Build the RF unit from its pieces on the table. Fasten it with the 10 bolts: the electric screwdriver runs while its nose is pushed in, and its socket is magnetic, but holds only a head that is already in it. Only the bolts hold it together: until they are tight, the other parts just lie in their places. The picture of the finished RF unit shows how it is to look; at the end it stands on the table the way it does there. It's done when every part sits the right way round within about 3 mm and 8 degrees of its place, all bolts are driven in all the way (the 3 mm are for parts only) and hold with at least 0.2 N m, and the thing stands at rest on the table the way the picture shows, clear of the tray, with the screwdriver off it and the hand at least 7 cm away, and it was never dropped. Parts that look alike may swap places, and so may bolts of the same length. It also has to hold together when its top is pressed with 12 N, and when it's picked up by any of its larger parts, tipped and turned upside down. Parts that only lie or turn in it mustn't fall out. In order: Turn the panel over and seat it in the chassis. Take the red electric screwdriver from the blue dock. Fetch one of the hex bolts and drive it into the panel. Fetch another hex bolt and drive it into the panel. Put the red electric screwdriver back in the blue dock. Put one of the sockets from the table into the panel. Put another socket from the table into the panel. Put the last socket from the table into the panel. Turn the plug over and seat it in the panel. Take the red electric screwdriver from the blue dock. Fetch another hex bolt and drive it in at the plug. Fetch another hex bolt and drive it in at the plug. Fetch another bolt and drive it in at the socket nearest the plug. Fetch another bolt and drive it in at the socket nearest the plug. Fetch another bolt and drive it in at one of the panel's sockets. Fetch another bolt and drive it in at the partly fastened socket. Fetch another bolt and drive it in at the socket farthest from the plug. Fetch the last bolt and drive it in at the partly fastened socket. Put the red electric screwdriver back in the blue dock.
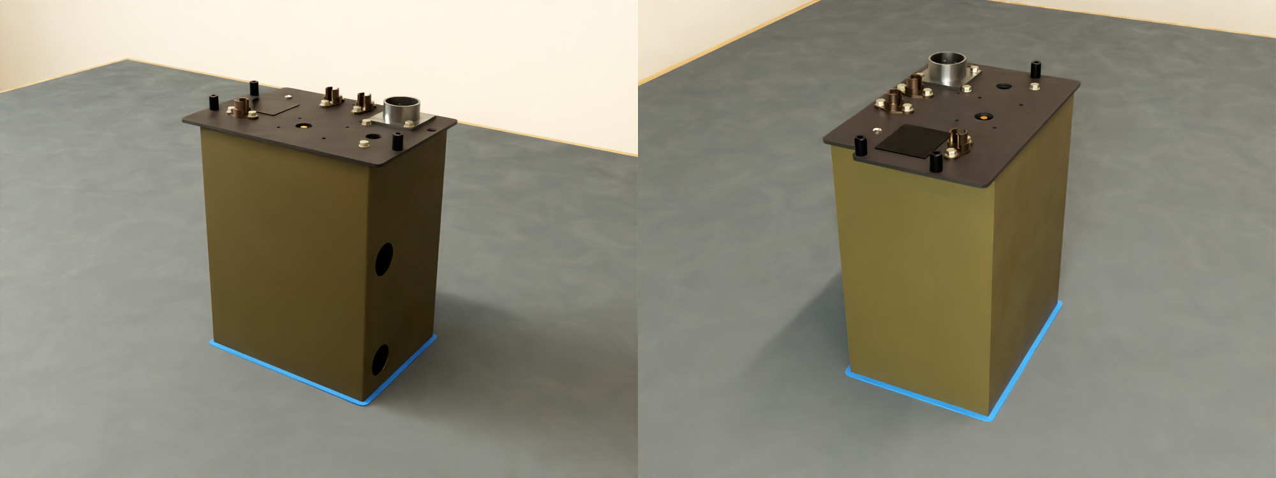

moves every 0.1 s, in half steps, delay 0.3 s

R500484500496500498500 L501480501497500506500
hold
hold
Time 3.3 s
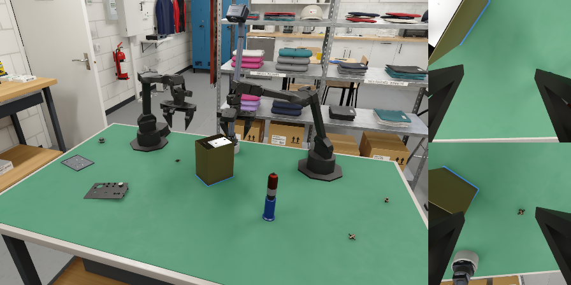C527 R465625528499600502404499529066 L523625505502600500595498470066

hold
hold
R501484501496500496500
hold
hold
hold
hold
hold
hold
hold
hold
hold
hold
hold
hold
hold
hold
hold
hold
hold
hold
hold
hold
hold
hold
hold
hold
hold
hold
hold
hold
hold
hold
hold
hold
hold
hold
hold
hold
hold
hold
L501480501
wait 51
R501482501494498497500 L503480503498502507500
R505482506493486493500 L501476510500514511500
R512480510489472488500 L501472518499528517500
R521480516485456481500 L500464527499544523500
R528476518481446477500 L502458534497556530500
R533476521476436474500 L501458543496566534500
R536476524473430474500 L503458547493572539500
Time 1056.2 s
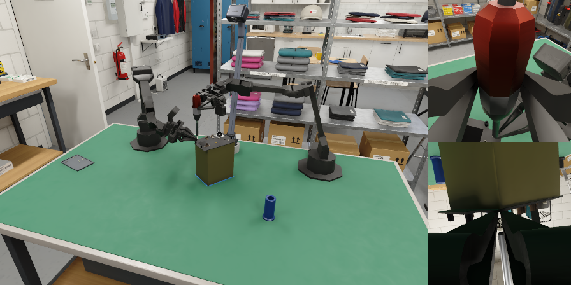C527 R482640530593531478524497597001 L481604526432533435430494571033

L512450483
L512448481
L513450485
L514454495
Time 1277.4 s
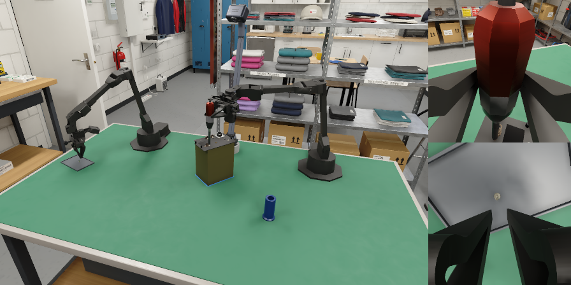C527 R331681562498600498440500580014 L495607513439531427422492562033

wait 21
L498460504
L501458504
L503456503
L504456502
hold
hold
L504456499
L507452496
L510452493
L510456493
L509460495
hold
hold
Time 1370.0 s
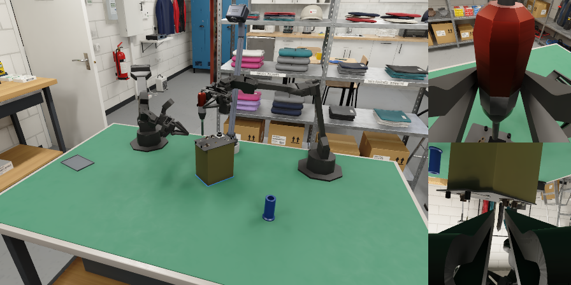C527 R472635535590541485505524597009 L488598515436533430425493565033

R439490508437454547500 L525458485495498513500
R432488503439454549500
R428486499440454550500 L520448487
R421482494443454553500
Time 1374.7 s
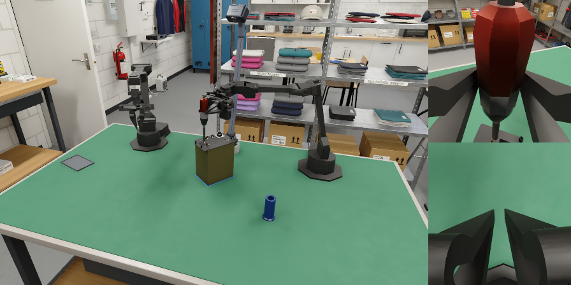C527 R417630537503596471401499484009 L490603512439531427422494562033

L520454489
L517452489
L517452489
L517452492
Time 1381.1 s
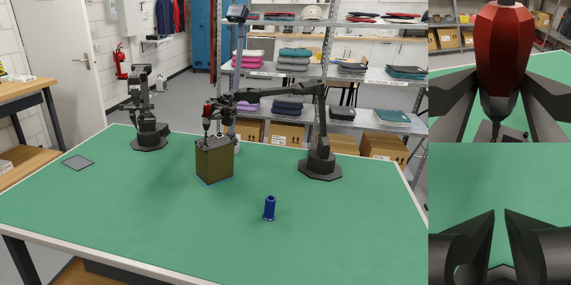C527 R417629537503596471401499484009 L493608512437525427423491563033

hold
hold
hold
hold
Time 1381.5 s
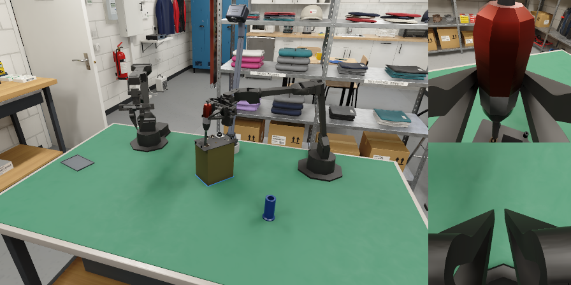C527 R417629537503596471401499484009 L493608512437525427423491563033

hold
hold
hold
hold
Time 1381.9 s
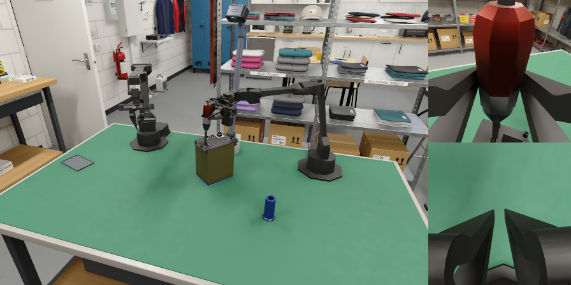C527 R417629537503596471401499484009 L493608512437525427423491563033

hold
hold
hold
hold
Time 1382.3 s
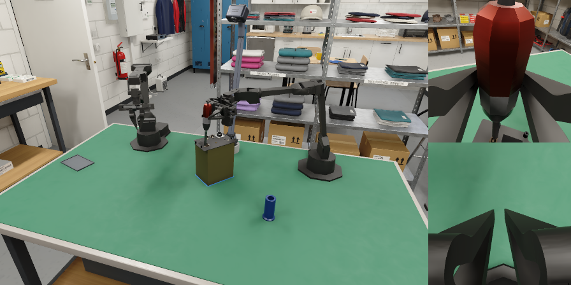C527 R417629537503596471401499484009 L493608512437525427423491563033

hold
hold
hold
hold
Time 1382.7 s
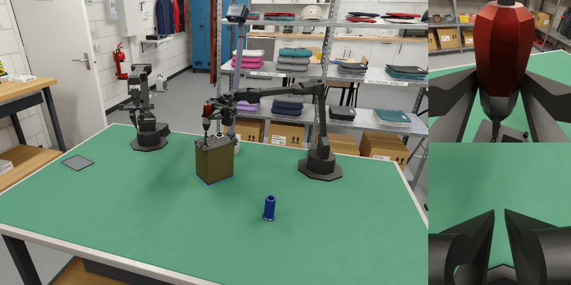C527 R417629537503596471401499484009 L493608512437525427423491563033

hold
L502512493
hold
hold
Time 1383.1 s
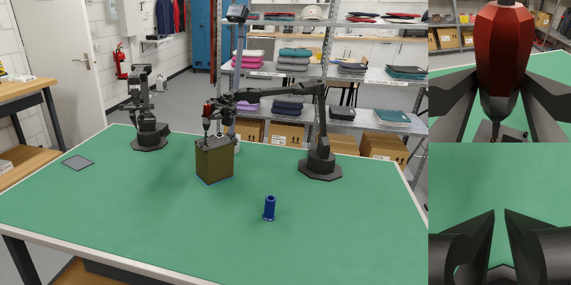C527 R417629537503596471401499484009 L493608512437525427423491563033

hold
hold
hold
hold
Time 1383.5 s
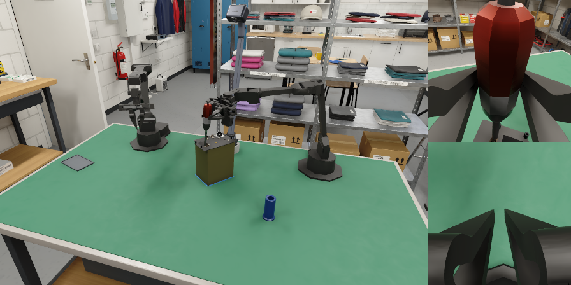C527 R417629537503596471401498484009 L493608512437525427423490563033

hold
hold
hold
hold
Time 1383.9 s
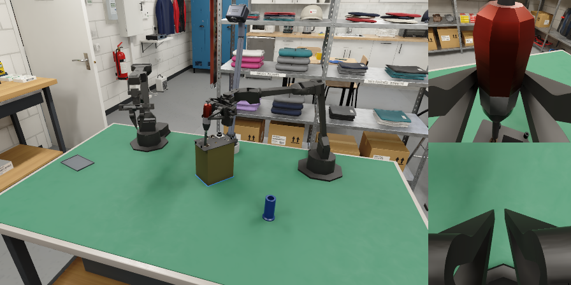C527 R417629537503596471401498484009 L493608511437525427423490563033

hold
hold
L500512497
hold
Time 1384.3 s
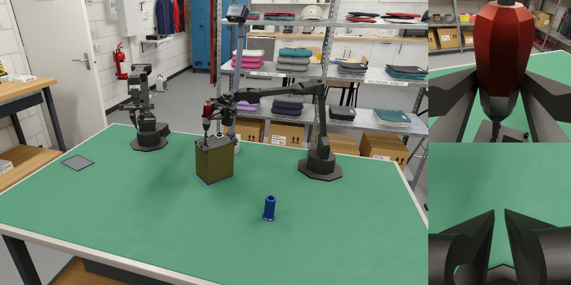C527 R417629537503596471401498484009 L493608511437525427423490563033

L500512497
hold
hold
hold
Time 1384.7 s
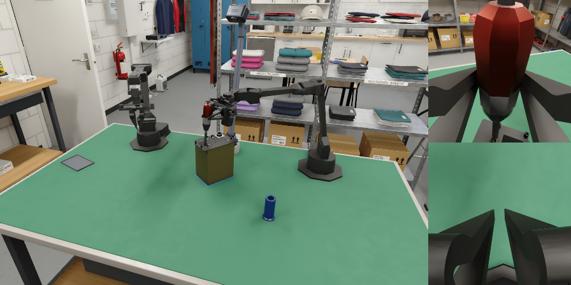C527 R417629537503596471401498484009 L493608511437525427423490563033

hold
hold
L499504496
L499490493
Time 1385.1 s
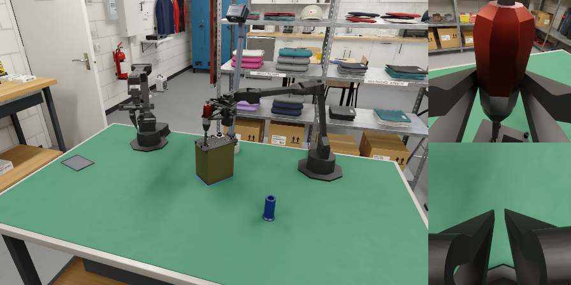C527 R417629537503596471401498484009 L492609511437525427423490563033

L496478493
L496470496
L496468498
hold
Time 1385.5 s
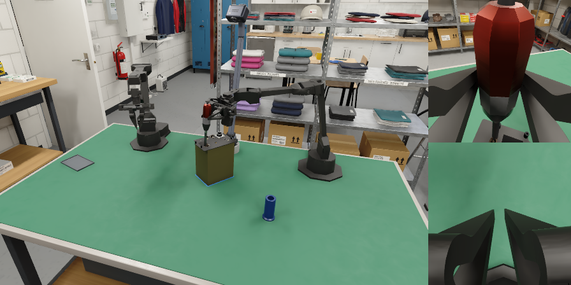C527 R417629537503596471401498484009 L492608511437526427423491563033

hold
hold
hold
hold
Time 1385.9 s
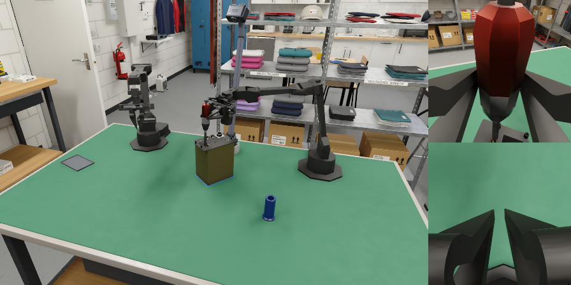C527 R417629537503595471401498484009 L491608511438529427422492562033

hold
hold
hold
hold
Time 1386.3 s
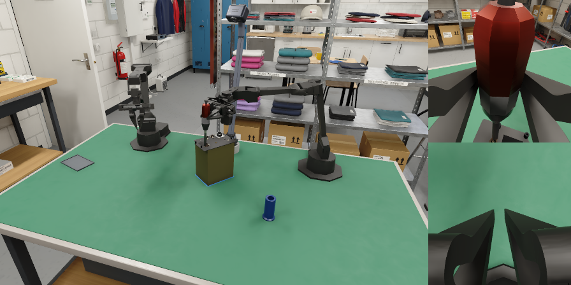C527 R417629537503595471401498484009 L491608511438529427422492562033

hold
hold
hold
hold
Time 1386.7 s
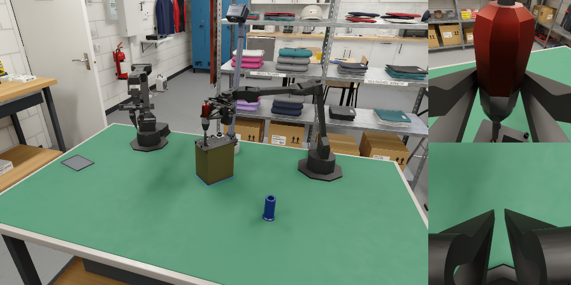C527 R417629537503595470401498484009 L491608511438529427422492562033

hold
hold
hold
hold
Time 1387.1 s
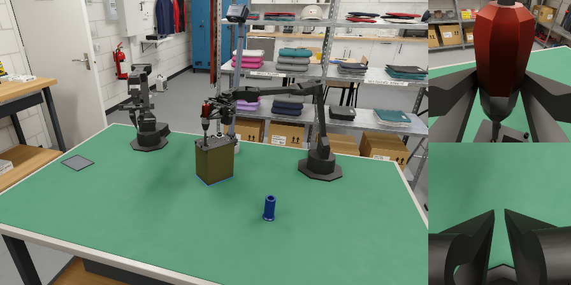C527 R417629537503595470401498484009 L491608511438529427422492562033

hold
hold
hold
hold
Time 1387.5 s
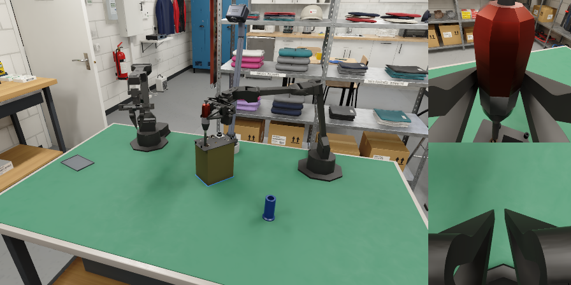C527 R417629537503595470401498484009 L491608511438529427422492562033

hold
hold
L503470503
L508480503
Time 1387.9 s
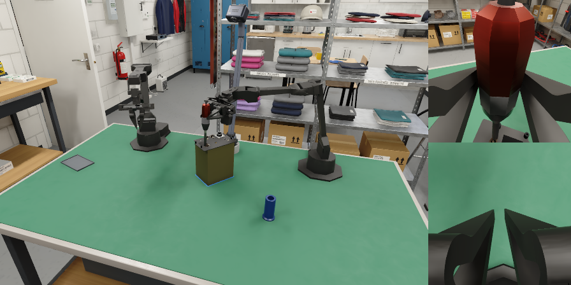C527 R417629537503595470401498484009 L491608511438529427422492562033

L513492505
L514508501
L514516498
L510516496
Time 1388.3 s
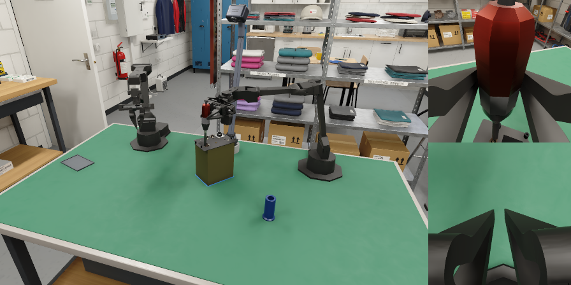C527 R417629537503595470401498484009 L491608511438529427422492562033

L507512496
hold
hold
hold
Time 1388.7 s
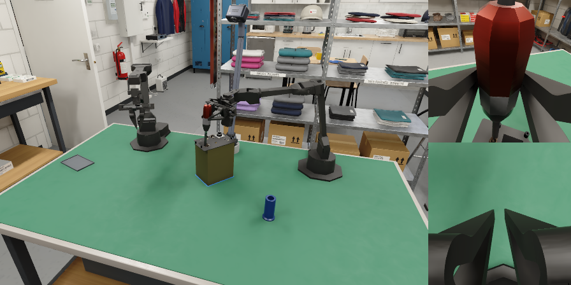C527 R417629537503595470401498484009 L493609511437525427423490563033

hold
hold
hold
hold
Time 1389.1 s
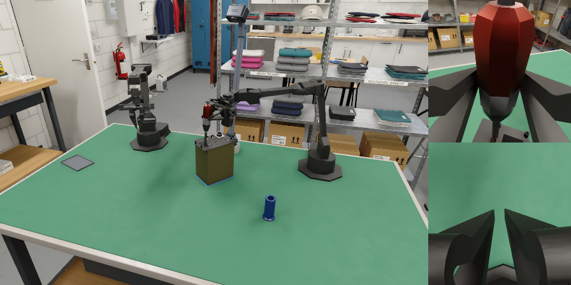C527 R417629537503595470401498484009 L492609511437525427423490563033

hold
hold
hold
L506512495
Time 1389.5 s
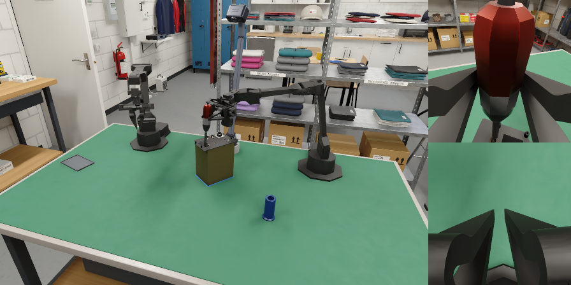C527 R417629537503595470401498484009 L492609511437525427423490563033

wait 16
L505504493
L500490492
L497476491
L493468495
L493468498
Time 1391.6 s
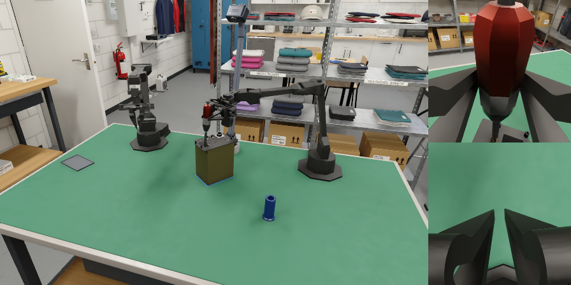C527 R417629537503595470401498484009 L492609511437525427423490563033

L497466500
hold
hold
hold
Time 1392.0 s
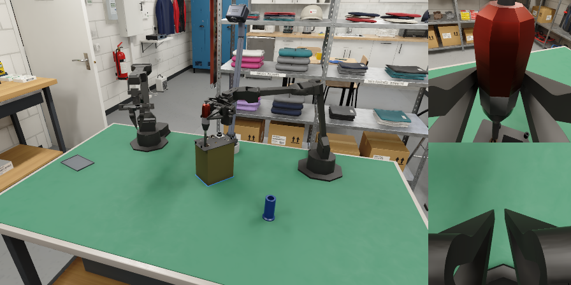C527 R417629537503595470401498484009 L491608511438528427422492563033

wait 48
L499454501498500504500
L496438498497500503500
L499422499497500503500
L503406497
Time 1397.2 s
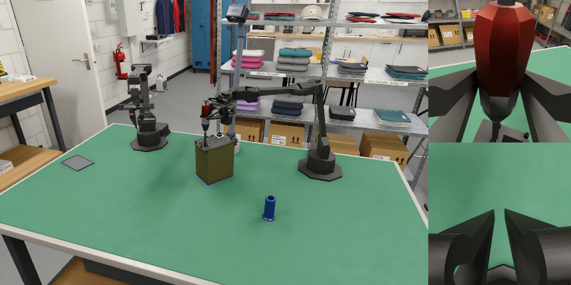C527 R417629537503595470401498484009 L491608511439529427422492562033

L504412499
hold
hold
hold
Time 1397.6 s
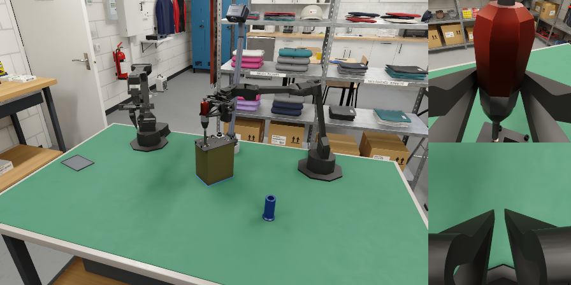C527 R417629537503595470401498484009 L490605511440531427422496562033

L504454499498502510500
hold
hold
hold
hold
